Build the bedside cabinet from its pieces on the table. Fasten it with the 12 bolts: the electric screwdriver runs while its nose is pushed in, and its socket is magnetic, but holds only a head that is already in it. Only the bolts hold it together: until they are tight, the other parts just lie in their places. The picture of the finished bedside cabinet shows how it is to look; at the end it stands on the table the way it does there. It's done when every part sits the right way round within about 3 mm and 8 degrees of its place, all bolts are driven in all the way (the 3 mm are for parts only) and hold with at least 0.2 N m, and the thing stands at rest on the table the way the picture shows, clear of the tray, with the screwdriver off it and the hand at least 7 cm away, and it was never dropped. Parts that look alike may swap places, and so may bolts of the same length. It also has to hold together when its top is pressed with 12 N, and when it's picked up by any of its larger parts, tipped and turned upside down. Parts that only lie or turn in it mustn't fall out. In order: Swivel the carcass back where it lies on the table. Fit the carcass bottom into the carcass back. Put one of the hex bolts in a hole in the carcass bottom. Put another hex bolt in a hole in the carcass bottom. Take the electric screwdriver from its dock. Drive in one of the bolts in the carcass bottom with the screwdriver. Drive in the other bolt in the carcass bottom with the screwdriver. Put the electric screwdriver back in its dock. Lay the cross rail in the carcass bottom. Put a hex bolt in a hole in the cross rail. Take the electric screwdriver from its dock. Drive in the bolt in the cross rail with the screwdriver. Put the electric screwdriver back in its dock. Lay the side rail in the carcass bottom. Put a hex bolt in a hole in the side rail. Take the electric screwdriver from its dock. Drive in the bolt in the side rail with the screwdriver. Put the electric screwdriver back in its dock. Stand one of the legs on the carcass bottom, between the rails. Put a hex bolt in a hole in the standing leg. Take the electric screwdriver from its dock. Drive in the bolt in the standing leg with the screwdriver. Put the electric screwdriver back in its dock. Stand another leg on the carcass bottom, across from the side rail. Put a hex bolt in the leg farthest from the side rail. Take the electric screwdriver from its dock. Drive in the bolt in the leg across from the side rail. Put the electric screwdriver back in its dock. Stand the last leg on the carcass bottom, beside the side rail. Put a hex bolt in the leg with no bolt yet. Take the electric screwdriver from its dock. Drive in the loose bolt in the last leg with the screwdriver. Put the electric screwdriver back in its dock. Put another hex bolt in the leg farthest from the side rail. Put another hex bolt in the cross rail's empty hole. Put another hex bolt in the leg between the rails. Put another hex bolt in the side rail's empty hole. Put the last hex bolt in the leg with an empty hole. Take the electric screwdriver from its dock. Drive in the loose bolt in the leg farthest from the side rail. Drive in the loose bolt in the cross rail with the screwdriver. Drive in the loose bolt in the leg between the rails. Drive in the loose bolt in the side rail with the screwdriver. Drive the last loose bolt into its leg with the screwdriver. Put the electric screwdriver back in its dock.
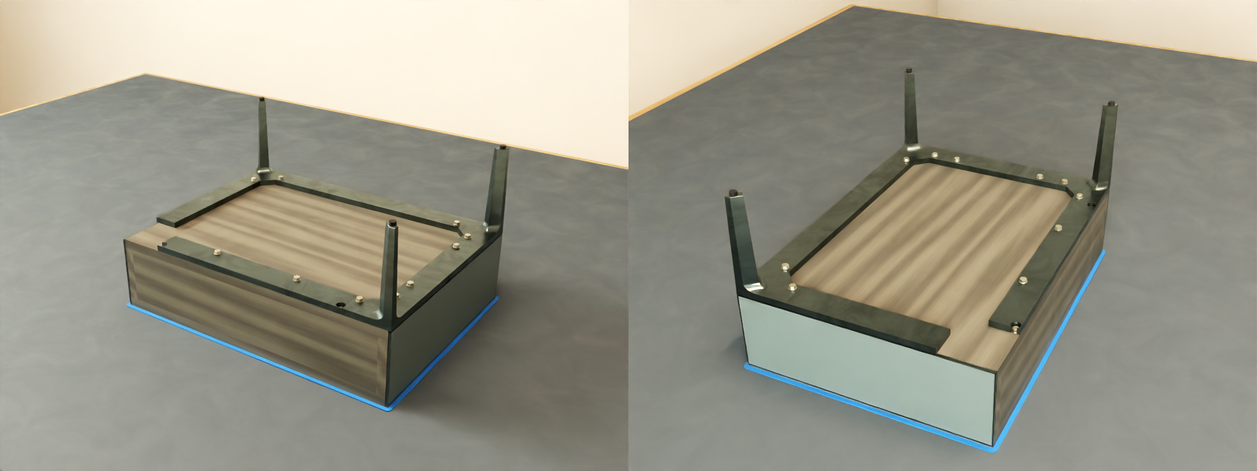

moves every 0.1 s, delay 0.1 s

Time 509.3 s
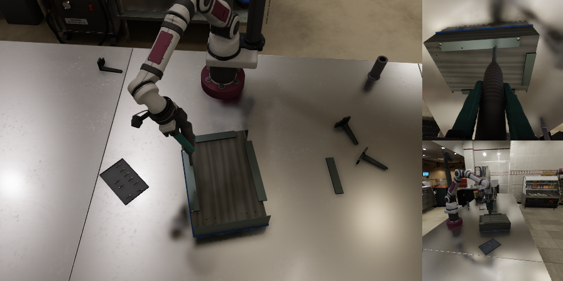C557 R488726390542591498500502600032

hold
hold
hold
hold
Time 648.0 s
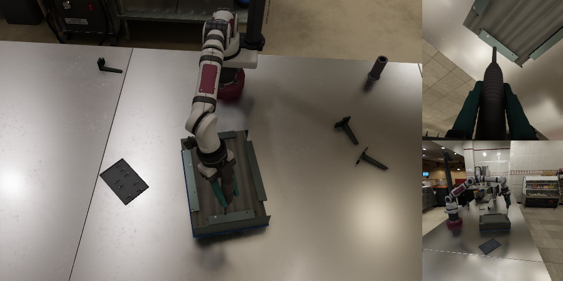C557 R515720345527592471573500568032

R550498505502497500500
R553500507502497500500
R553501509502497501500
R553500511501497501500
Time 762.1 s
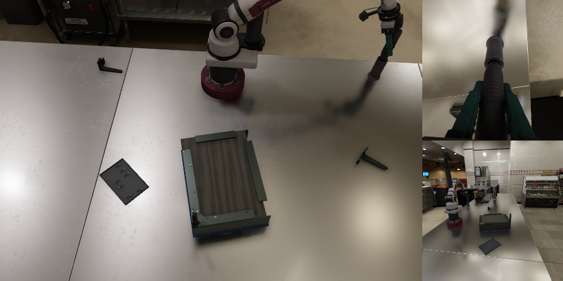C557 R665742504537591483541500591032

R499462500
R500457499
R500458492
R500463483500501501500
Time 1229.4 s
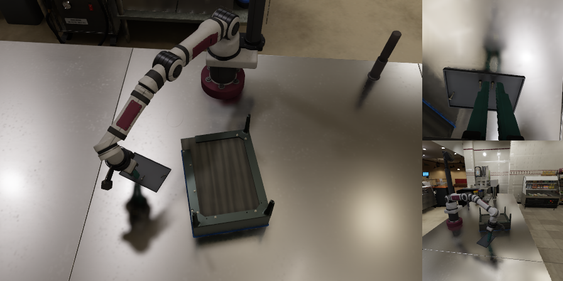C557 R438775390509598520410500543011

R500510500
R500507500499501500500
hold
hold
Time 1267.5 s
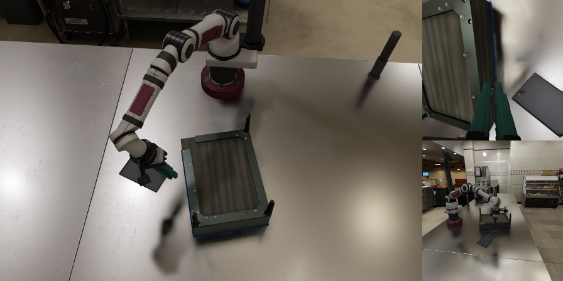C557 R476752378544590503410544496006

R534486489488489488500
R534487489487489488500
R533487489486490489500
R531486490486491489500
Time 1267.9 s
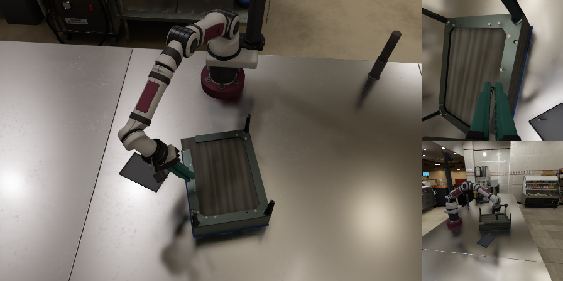C557 R490746373557582496420554473006

R530485490486492490500
R529486489485492490500
R529487489484493491500
R528487489483494491500
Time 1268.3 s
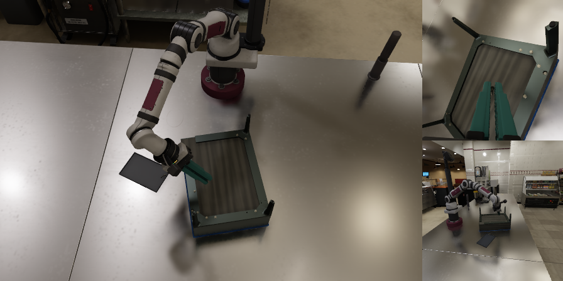C557 R503740369568572487432556453006

R527488488483494492500
R525489488482495493500
R524490488482496494500
R522491487481498495500
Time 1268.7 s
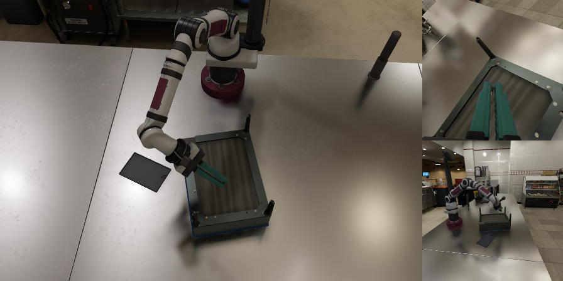C557 R513736364576560476441548435006

R521493487481498496500
R519496487481499497500
R519499487481500498500
R517504488481502499500
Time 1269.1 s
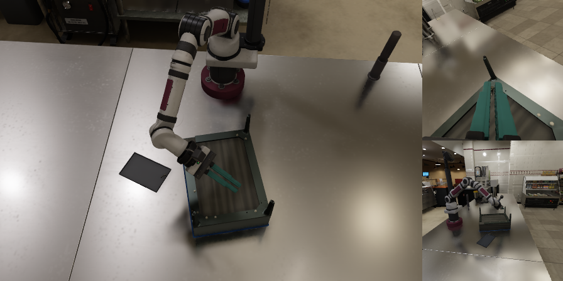C557 R522734358579548462445531423006

R514510489481503501500
R510517490481503503500
R507522491483504504500
R505524492485505504500
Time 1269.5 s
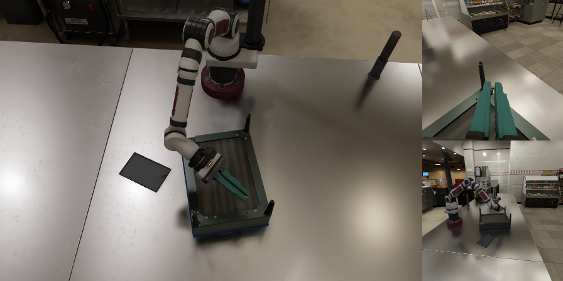C557 R526739354577539449441510420006

R504525493489504504500
R502523496492503503500
R500518498495502502500
R500512500
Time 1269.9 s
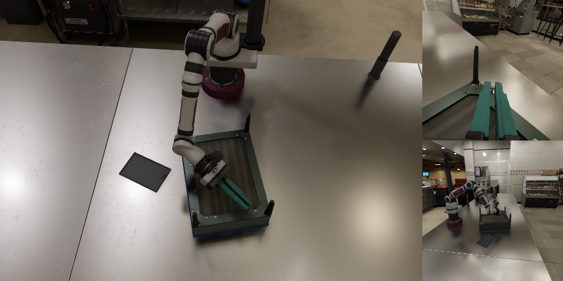C557 R528749352572534439437495423006

R500507500
R500503500
hold
hold
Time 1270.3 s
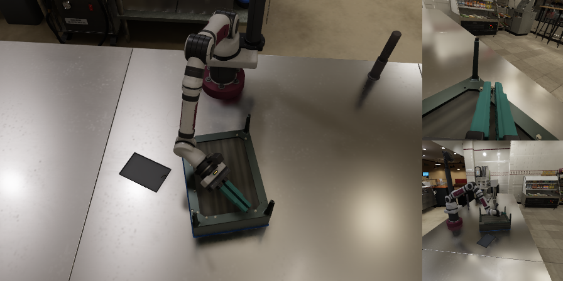C557 R528751352572534439437495423006

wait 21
R501502500502500499500
R502504500503501497500
R501505500503501498500
R500505501
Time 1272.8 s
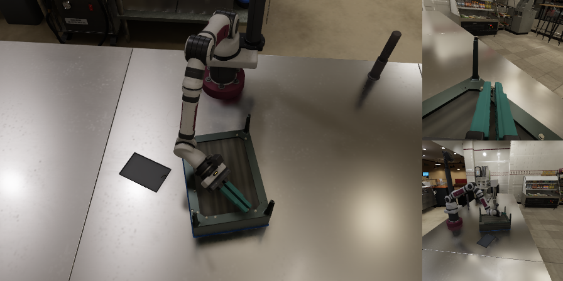C557 R528752352572534439436499423006

R500504501
R501504501
R501504500
R500500500
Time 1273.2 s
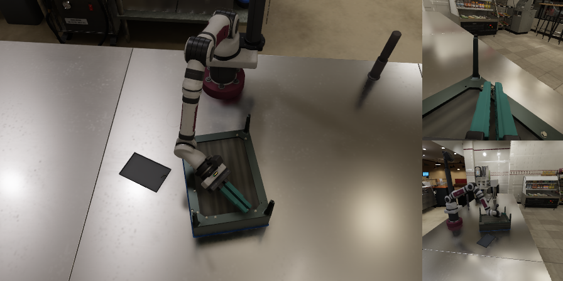C557 R528753352572533439436499423006

hold
hold
hold
hold
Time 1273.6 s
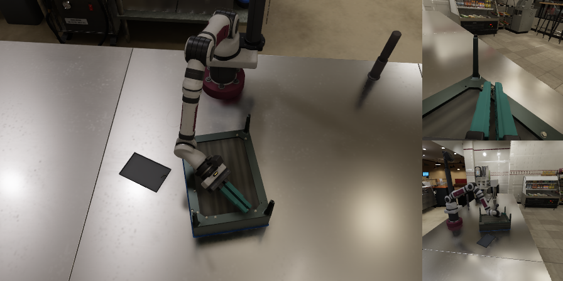C557 R528753352572534440436499423006

hold
hold
hold
R501500500
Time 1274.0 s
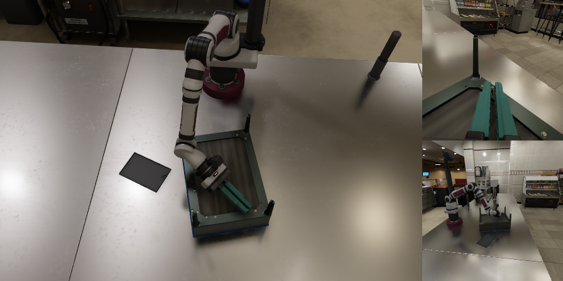C557 R528753352572534440436499423006

R501498500
R501497499
hold
hold
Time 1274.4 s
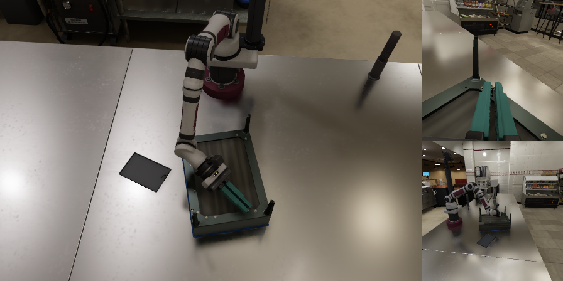C557 R529752352572534440436499423006

R499501499
R499502499
R499502500
R500502501
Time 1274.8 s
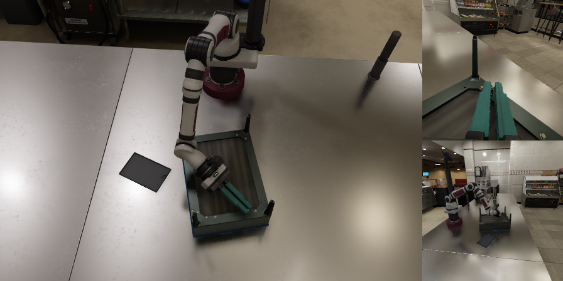C557 R528753351572534440436499423006

R500502500
R500502499
hold
R501501500
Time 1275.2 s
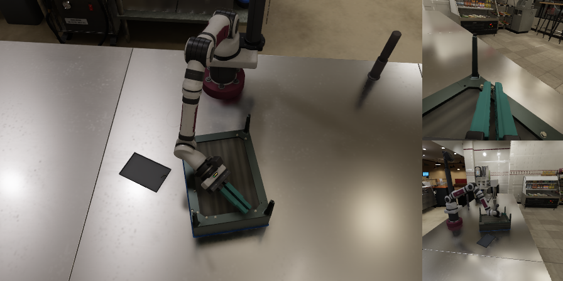C557 R528754352572534440436499423006

hold
R501501500
R501502500
R501503500
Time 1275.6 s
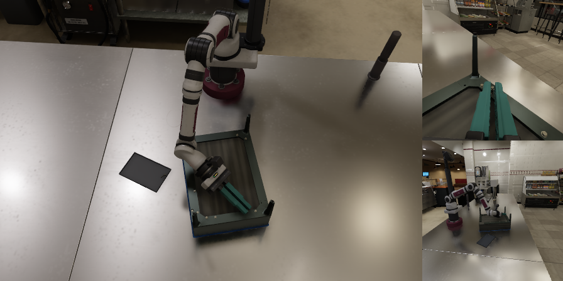C557 R528754352572534439436499423006

R501504500
R500504500
R500503500
hold
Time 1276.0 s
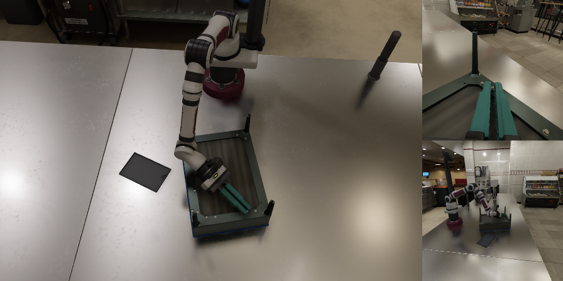C557 R528755352572534440436499423006

hold
hold
hold
R501501499500500500514
R501501499500500500507
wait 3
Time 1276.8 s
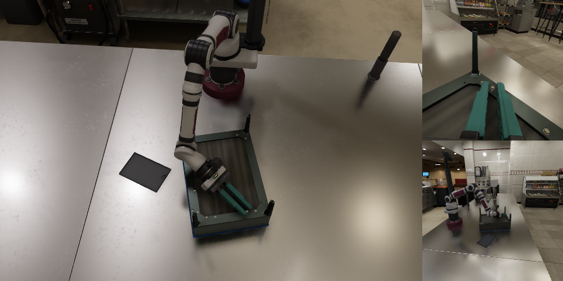C557 R528756351572534440436499423014

hold
hold
hold
hold
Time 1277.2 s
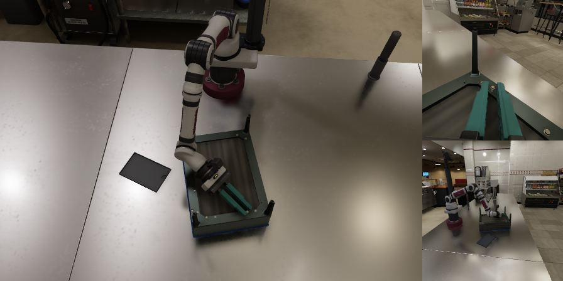C557 R528756351572534440436499423013

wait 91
R500499500
R500497501
R500494501
R500488500500499500500
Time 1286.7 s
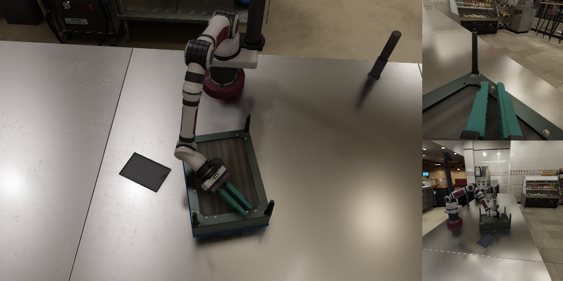C557 R528755352572534440436499423013

R501481500500498501500
R500474501499496504500
R499471501499494507500
R498470503498491510500
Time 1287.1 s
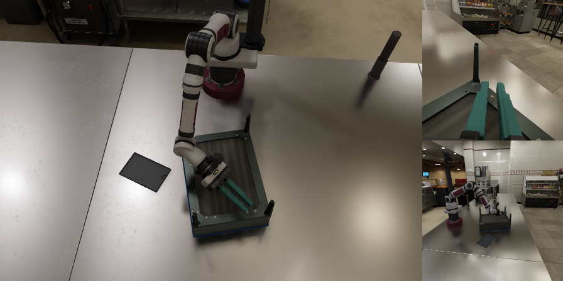C557 R528746352573537442439496421013

R498470505498488512500
R495474508498487513500
R492479510498486514500
R491483511497486514500
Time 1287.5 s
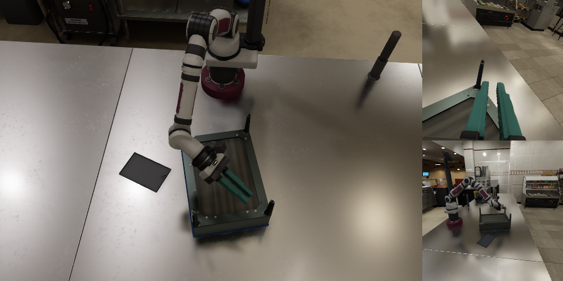C557 R527735355574548453455484412013

R490486510497486514500
R489491511498486513500
R487496513498486513500
R484500514498486514500
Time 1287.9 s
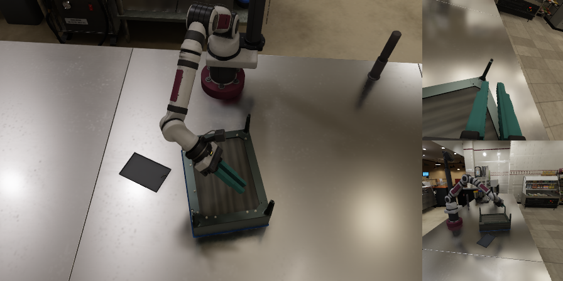C557 R522730359571561465477474406013

R482503514498486514500
R480505515498486513500
R478507515498486513500
R477508515498486513500
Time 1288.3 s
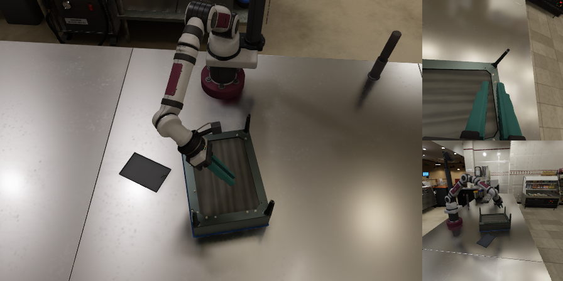C557 R515731365565572475499468405013

R476508514498486514500
R475509514498486514500
R473511514498485513500
R471513515498485513500
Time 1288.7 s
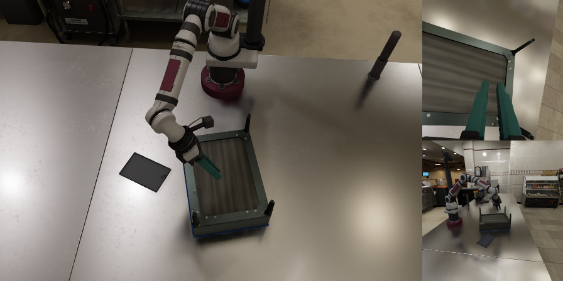C557 R505734371554583484524467408013

R470515515498485513500
R470517515499485513500
R471518514499485513500
R471521514499485513500
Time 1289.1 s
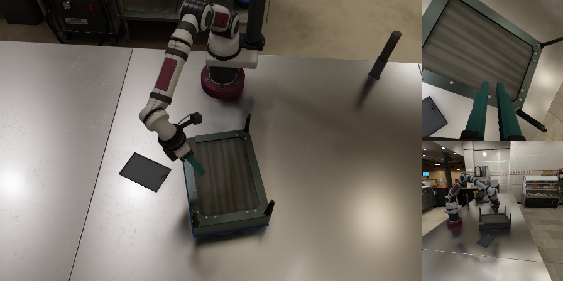C557 R491741378538592493551472419013

R471523515499485513500
R472527517499485513500
R471530518499485513500
R471534518499485513500
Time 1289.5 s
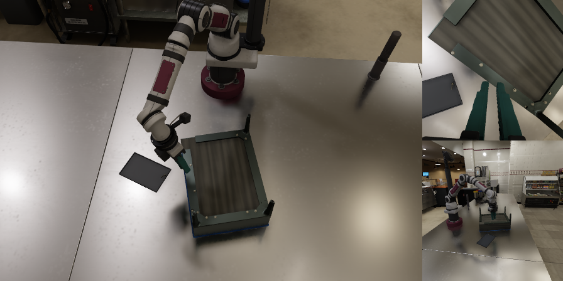C557 R479751384522597497571482432013

R472537517500485513500
R475536515500487512500
R478533512500488511500
R484526508500491508500
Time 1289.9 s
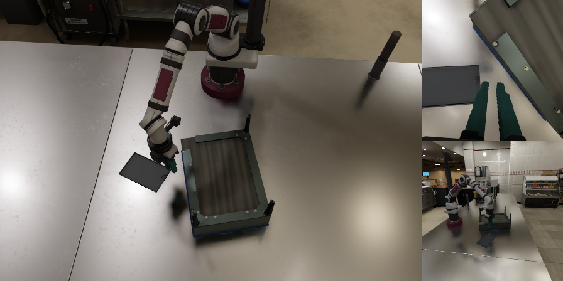C557 R468764390508600499584493447013

R490519506500494505500
R494511504500497503500
hold
hold
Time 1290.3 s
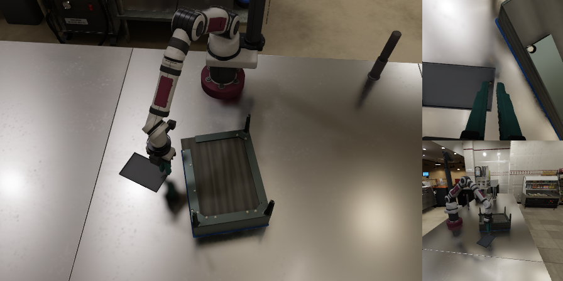C557 R463772393500600500589500455013

hold
hold
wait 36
R500502500
R498505499
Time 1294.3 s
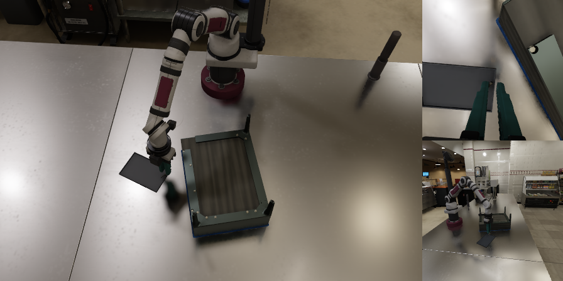C557 R463772393499600500589500455013

R497509499
R497511499
R498509500
R498505501
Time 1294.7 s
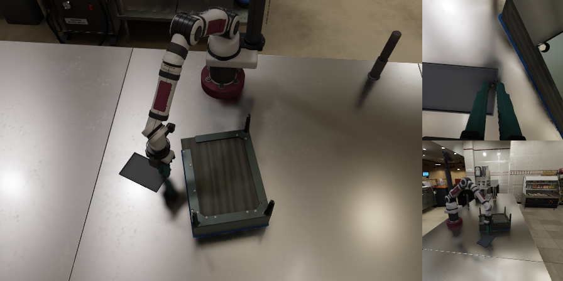C557 R462776392499600500589500455013

R497502502
R496500502
R495499502
R495500502
